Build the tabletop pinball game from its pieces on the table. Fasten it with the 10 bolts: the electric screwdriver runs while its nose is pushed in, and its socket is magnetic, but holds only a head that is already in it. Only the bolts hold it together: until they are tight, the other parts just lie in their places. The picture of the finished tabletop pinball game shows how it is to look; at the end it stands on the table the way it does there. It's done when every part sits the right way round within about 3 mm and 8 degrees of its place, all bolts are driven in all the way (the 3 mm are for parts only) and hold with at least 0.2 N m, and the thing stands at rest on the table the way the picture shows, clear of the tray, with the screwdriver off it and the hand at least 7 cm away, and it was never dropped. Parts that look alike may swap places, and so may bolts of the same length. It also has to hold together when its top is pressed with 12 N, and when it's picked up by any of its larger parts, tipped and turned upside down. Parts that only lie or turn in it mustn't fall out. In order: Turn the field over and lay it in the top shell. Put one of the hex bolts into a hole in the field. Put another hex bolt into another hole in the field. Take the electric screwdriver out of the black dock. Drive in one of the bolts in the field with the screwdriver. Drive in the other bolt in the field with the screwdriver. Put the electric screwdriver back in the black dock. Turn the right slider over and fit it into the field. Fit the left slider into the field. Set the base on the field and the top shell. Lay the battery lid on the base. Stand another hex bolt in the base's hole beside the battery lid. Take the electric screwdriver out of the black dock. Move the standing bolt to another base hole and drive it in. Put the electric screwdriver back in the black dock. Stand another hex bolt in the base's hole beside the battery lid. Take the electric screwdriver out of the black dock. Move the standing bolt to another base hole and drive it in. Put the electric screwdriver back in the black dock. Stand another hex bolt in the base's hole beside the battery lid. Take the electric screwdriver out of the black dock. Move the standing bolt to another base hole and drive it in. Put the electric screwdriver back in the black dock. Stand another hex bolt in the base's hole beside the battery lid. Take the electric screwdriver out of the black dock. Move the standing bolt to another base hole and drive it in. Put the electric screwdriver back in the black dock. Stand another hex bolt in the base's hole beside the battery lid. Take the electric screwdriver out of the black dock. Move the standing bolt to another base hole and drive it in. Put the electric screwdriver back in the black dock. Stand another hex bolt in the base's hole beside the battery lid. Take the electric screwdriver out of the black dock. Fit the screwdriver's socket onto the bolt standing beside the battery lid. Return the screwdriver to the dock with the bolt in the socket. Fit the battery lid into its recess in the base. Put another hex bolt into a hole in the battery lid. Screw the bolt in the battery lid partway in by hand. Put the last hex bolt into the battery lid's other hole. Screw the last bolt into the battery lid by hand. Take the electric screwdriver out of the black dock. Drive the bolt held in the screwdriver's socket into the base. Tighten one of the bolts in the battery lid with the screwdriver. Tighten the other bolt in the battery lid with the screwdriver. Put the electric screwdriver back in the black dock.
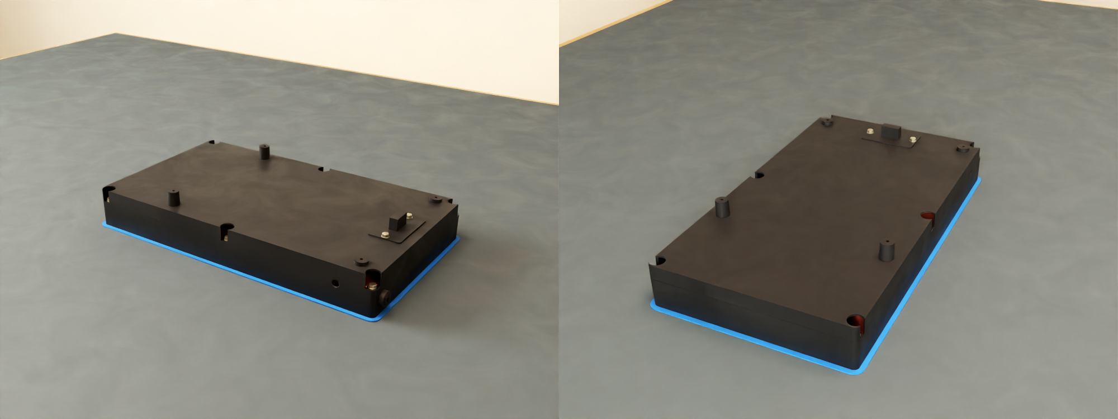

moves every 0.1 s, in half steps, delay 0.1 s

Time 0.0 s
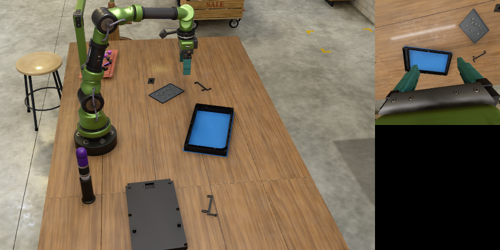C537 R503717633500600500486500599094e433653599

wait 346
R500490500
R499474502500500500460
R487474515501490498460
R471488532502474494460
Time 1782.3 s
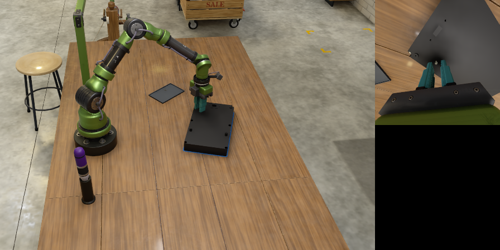C537 R520770636499600500566501425020e455672626

hold
hold
hold
hold
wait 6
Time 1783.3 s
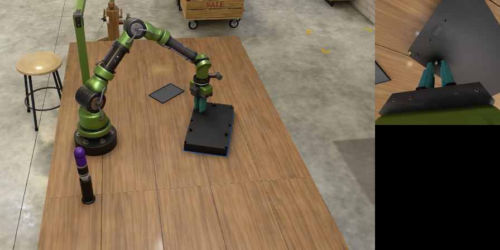C537 R520770636499600500566501425020e455672626

hold
hold
hold
hold
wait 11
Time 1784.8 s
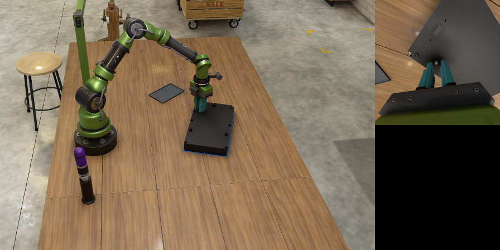C537 R520770636499600500566501425020e455672626

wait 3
R499500502500500500503
R499504502
R497508501
R497510501
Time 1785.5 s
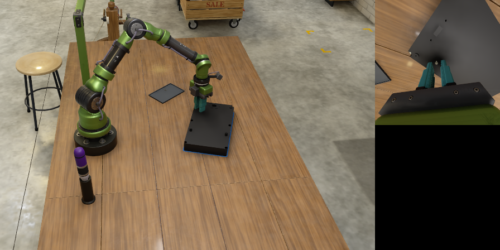C537 R520770637499600500566501425020e455672626

R497508501500500500503
R498504499500500500503
R500502500500500500497
R500502500
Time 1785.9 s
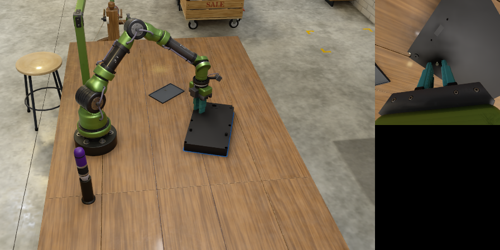C537 R520772637499600500566501425023e456672627

hold
hold
hold
hold
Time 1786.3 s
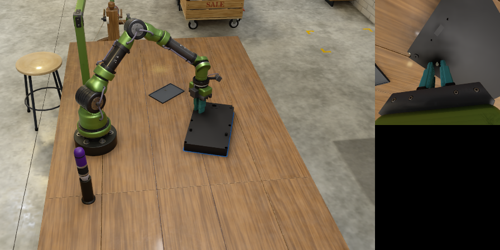C537 R520772637499600500566501425018e456672627

hold
hold
hold
hold
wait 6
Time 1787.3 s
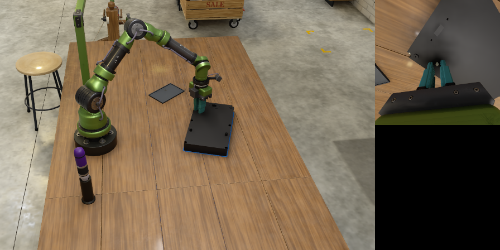C537 R520772637499600500566501425018e456672627

R501500498
R501502498
hold
hold
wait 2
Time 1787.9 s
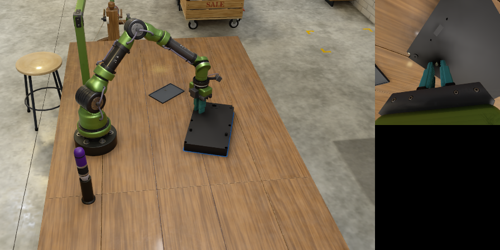C537 R520772637500600500566501425018e456672627

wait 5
R500502500500500500496
R500498500
R500494500
R500492500500500500506
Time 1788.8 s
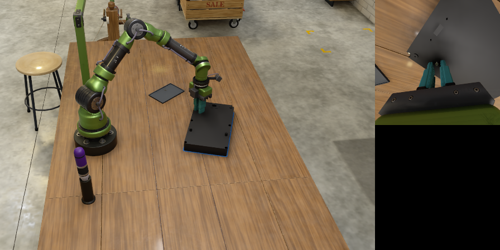C537 R520772637499600500566501425018e456672627

R500492500
R500494500
hold
hold
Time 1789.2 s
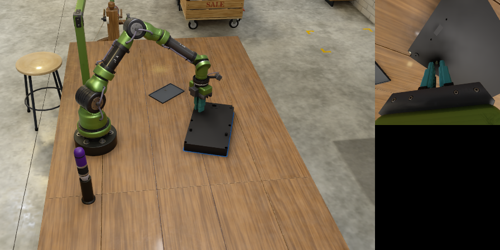C537 R520771637500600500566501425014e455672626

hold
hold
hold
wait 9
R500498500
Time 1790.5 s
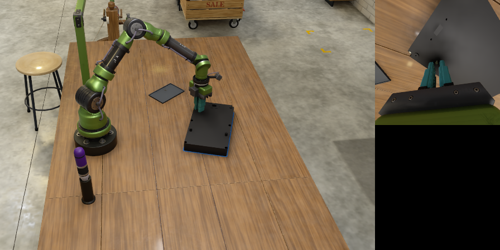C537 R520771637500600500566501425014e455672626

hold
hold
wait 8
R500500500500500500486
hold
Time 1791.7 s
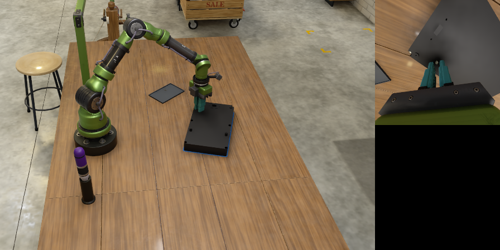C537 R520770637500600500566501425014e455672626

hold
hold
hold
hold
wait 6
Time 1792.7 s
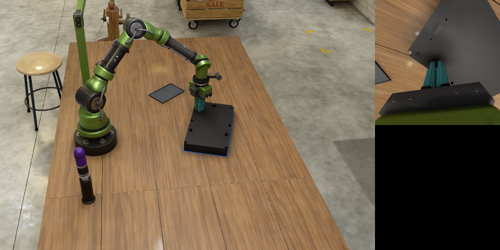C537 R520770637500600500566501425006e455672626

hold
hold
hold
R500502500
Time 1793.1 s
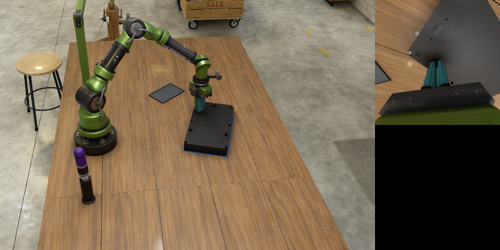C537 R520770637500600500566501425006e455672626

hold
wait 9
R502496501
R502482501
R510476508
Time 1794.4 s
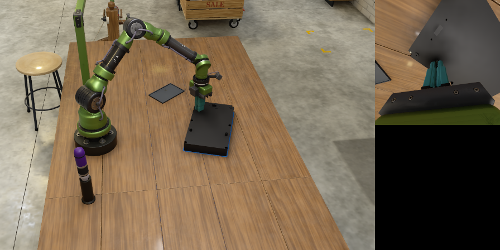C537 R520770637499600500566501425006e455672626

R521482519
R529492526
R531496529
R529500528
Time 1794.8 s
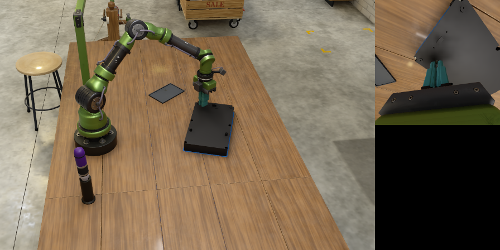C537 R525766641499600500566501425006e456673627

R525506525
R518512516
R508516509
R501514503
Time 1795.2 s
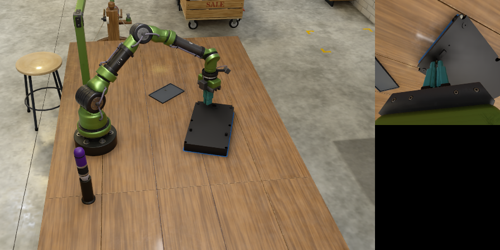C537 R529768645499600500566501425006e460678629

hold
hold
hold
hold
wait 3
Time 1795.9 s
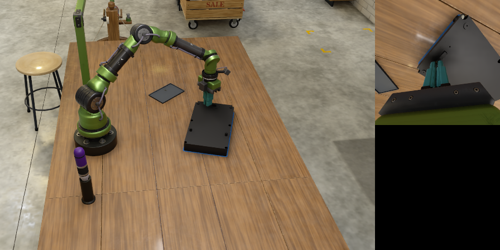C537 R529769646500600500566501425006e461679630

hold
hold
hold
hold
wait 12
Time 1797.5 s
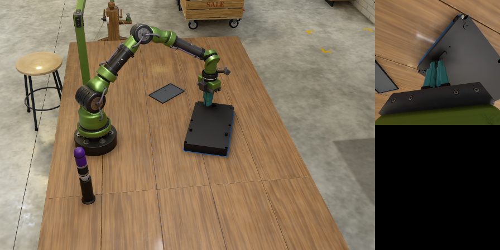C537 R529769646500600500566501425006e461679630

hold
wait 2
R502502501
R502506501
R502508501
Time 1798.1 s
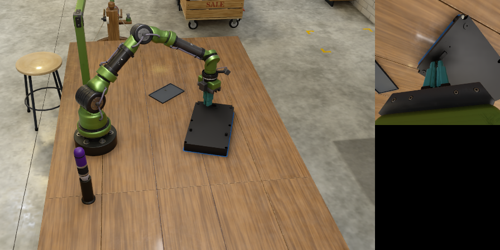C537 R529769646500600500566500425006e461679630

hold
hold
hold
hold
hold
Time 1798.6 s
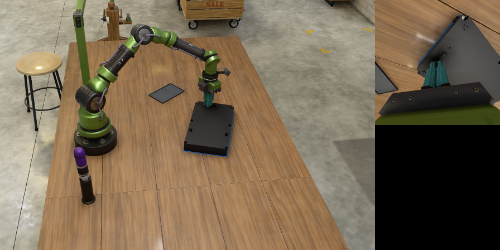C537 R530770646500600500566501425006e461680630

hold
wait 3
R500500500
R502496501
R500496500
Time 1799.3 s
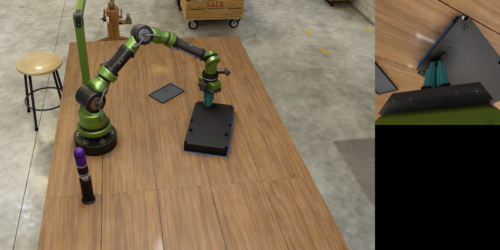C537 R530770646500600500566501425006e461680630

R499498497
R499502497
R498506499
R498508499
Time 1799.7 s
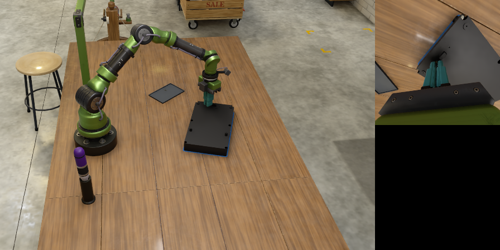C537 R530770645500600500566501425006e461679630

hold
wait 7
R500504500
R500500500
R500496500
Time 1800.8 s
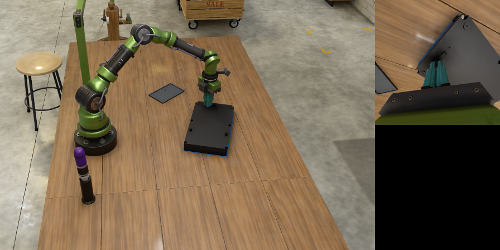C537 R530770645500600500566500425006e461679630

hold
R499498502
R497504501
R498506499
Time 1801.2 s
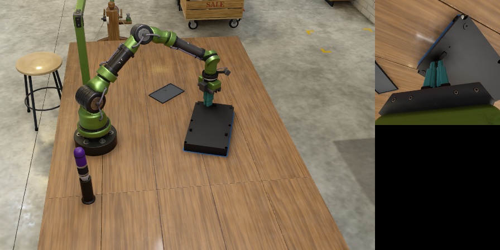C537 R529770646500600500566501425006e461679630

hold
R500502500
hold
hold
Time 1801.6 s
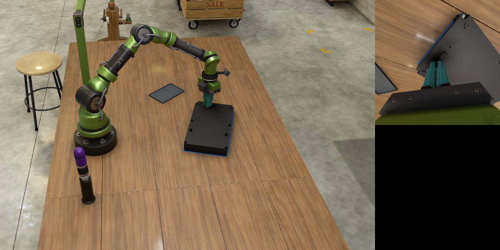C537 R529771645500600500566501425006e461679630

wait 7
R502502501
hold
hold
hold
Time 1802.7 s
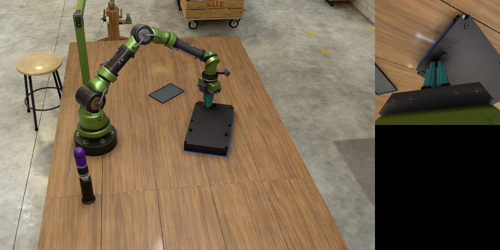C537 R529771646499600500566501425006e461680630

hold
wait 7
R500502500
R500504500
R499504502
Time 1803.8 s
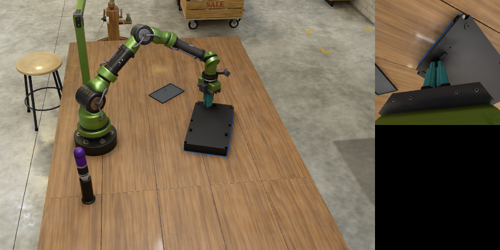C537 R529771646500600500566501425006e461680630

hold
hold
hold
R498502499
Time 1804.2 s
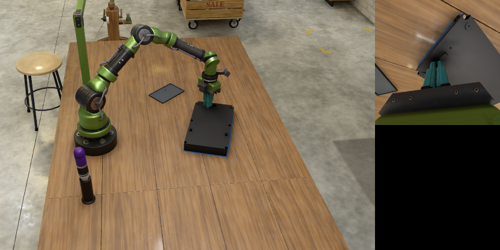C537 R529771646500600500566500425006e461680630

R497502497
R499502496
hold
R503500499
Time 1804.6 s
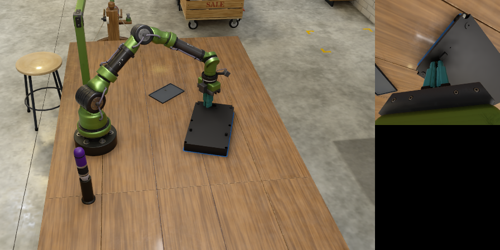C537 R529771646500600501566501425006e461680630

hold
R502500501
R501500504
R499502504
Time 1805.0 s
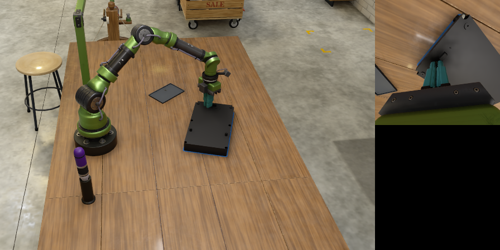C537 R530771645499600500566501425006e462680630

R497502501
hold
R497502497
hold
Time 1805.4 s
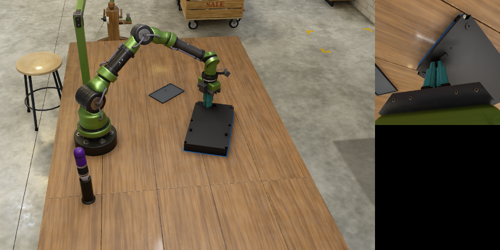C537 R529771646500600500566500425006e461680630

R501502498
R503502499
hold
hold
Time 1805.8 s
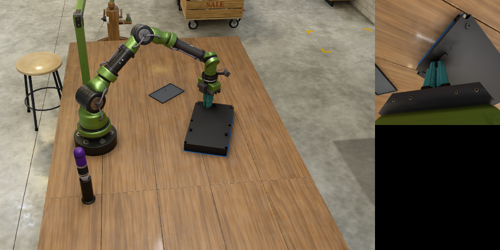C537 R529771646499600501566501425006e461680630

R502500501
hold
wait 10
R500502500501502498500
R499502502501516498500
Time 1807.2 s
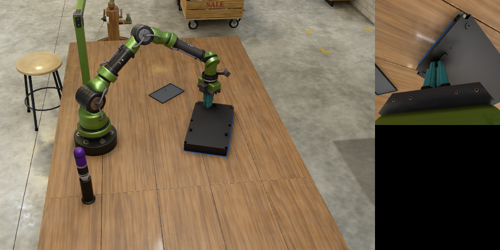C537 R529771646499600500566501425006e462680630

R499502502500536500500
R499502504500556500500
R498502506498572499500
R499502508498584499500
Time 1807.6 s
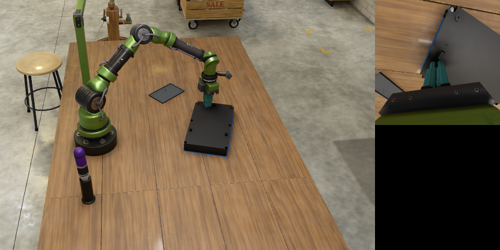C537 R529771646500600501539501408006e461680632

R499502508500590500500
R501502509500594500500
R502502507500598500500
R504502508501596498500
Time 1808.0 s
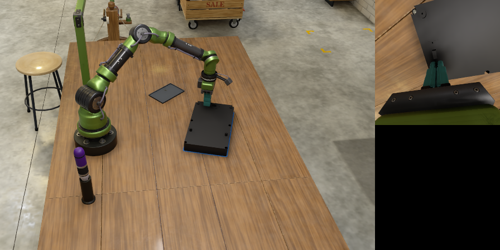C537 R529771648500600500471500404006e459682636

R506502506500590500500
R507502504500580500500
R506502502498566499500
R504502501498540499500
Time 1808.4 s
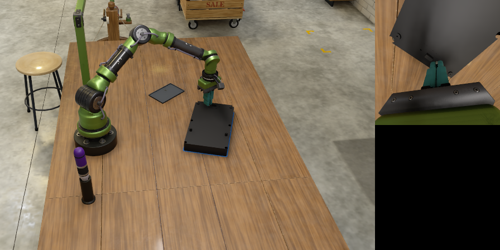C537 R530771650500600501419500441006e458685639

R502502501500516500500
hold
hold
hold
hold
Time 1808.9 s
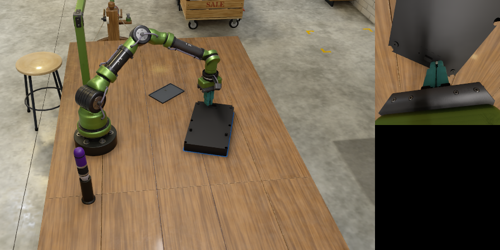C537 R530771650500600500412500452006e458686640

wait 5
R500500500
hold
R500500500500498500514
R500500500500498500506
hold
hold
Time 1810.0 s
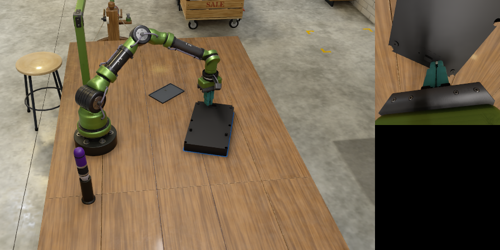C537 R530771650500600500413500451006e458686640

hold
hold
R500500500500496500500
R499500497500474500500
